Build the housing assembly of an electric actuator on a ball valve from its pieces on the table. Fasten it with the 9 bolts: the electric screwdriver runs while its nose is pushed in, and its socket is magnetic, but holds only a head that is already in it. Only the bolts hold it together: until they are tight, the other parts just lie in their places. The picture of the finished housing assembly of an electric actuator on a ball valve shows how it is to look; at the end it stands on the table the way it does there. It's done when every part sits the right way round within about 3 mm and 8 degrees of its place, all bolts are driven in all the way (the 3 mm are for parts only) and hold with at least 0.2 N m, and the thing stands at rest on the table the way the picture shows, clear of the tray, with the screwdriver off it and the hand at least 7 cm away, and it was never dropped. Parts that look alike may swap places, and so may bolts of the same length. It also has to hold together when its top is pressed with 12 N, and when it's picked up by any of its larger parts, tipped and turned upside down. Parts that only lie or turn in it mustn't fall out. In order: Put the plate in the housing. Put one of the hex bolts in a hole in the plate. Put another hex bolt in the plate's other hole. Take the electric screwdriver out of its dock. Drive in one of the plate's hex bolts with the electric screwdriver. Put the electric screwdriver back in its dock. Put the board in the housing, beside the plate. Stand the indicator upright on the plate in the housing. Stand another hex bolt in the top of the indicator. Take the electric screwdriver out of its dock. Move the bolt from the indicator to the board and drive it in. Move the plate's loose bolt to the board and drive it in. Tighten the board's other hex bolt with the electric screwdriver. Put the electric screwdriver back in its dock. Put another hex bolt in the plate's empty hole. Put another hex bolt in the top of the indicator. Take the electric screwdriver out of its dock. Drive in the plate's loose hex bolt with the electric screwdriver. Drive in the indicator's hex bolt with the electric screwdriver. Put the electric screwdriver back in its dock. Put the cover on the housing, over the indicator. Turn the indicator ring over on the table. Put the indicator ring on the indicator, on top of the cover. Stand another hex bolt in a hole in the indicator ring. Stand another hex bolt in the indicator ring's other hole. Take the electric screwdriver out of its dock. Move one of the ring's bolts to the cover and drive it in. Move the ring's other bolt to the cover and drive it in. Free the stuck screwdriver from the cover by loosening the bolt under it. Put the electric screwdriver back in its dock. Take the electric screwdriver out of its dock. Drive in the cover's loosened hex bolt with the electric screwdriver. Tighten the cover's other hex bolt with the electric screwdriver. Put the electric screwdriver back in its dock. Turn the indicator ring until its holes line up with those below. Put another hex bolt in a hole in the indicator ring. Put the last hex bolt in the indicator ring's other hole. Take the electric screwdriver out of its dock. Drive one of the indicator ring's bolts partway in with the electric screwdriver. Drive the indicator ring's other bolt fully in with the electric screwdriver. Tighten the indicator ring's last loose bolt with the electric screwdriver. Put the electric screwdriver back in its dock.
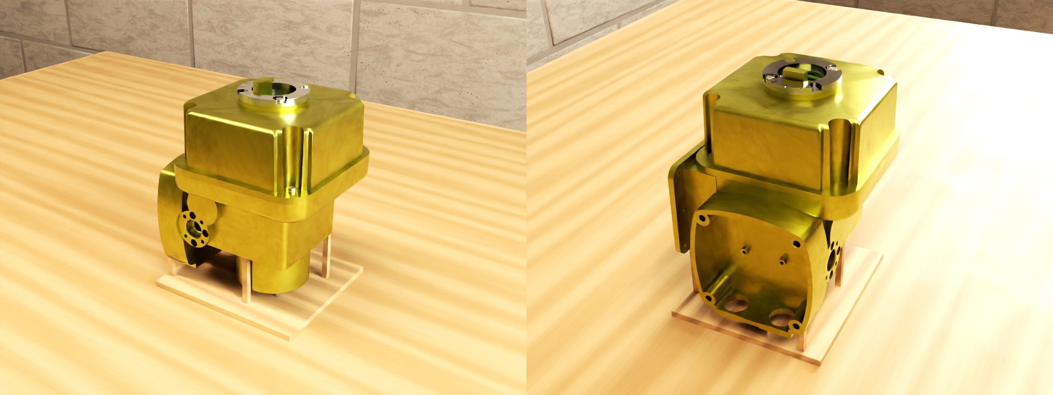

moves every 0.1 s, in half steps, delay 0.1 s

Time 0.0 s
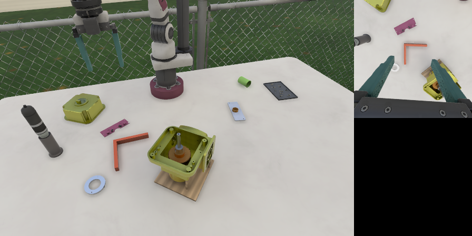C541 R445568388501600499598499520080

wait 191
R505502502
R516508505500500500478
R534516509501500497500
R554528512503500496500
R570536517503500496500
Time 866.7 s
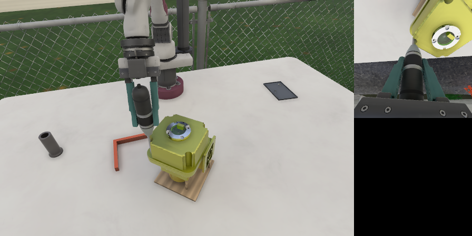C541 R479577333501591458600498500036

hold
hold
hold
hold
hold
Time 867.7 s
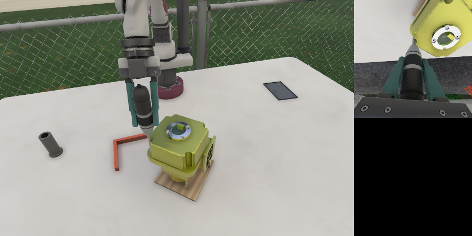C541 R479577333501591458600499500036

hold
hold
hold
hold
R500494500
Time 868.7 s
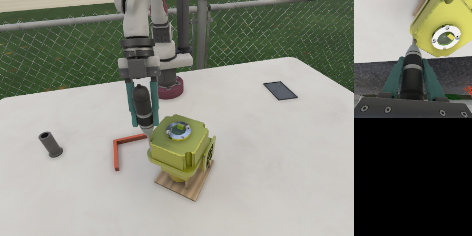C541 R480577333502591458600499502036

R500494500500494500500
R500494500500496500500
hold
hold
hold
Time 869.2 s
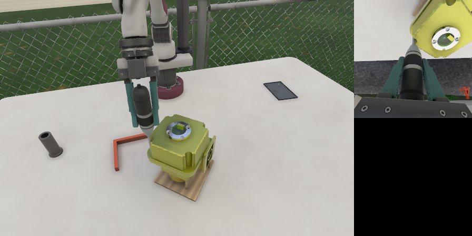C541 R480577333504591459600498505036

hold
hold
hold
hold
hold
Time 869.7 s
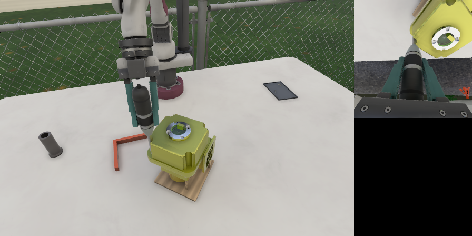C541 R480577333504591459600498505036

hold
hold
R500492500
hold
hold
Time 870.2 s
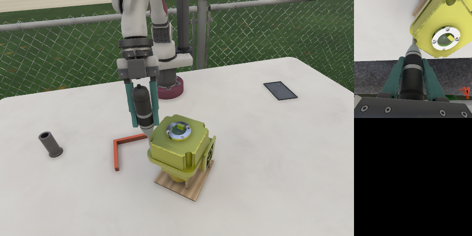C541 R480577333504591459600498505036

hold
hold
hold
hold
hold
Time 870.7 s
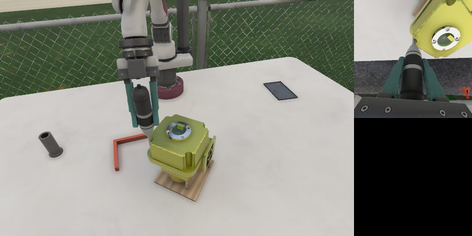C541 R480577333504591458600498505036

hold
hold
hold
hold
hold
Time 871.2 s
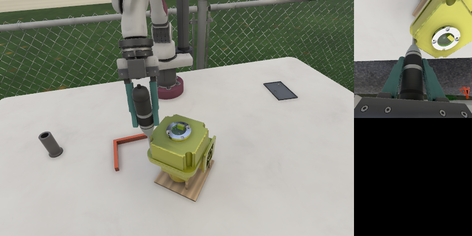C541 R480577333504591458600498505036

hold
hold
hold
hold
hold
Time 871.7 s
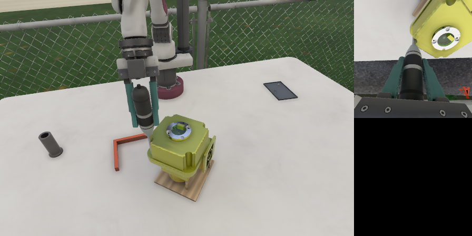C541 R480577333504591458600498505036

hold
hold
hold
hold
hold
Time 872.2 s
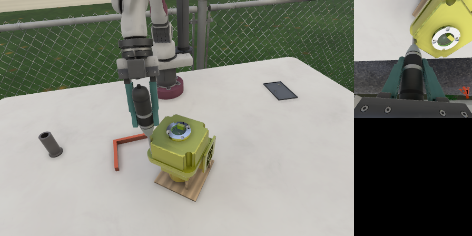C541 R480577333504591458600498505036

hold
hold
hold
hold
hold
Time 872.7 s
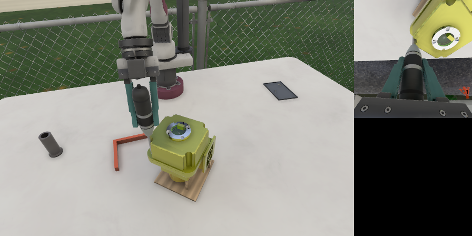C541 R480577333504591458600498505036

hold
hold
hold
hold
hold
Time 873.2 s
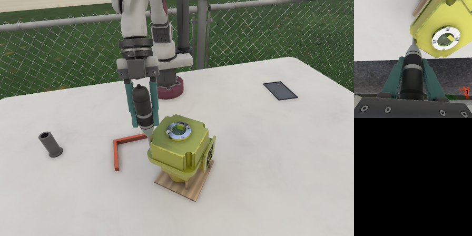C541 R480577333504591458600498505036

hold
hold
hold
hold
hold
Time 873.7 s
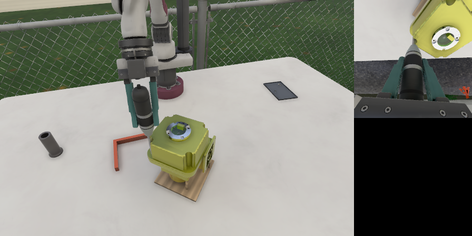C541 R480577333504591458600498505036

hold
hold
hold
hold
hold
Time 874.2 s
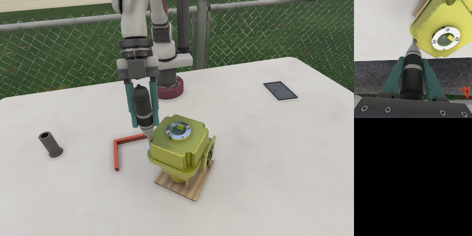C541 R480577333504591458600498505036

hold
hold
hold
hold
hold
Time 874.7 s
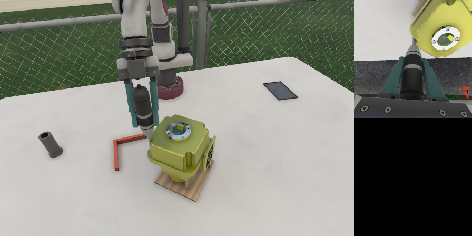C541 R480577333504591458600498505036

hold
hold
hold
hold
hold
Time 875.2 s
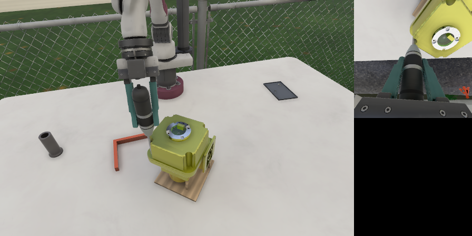C541 R480577333504591458600498505036

hold
hold
hold
hold
hold
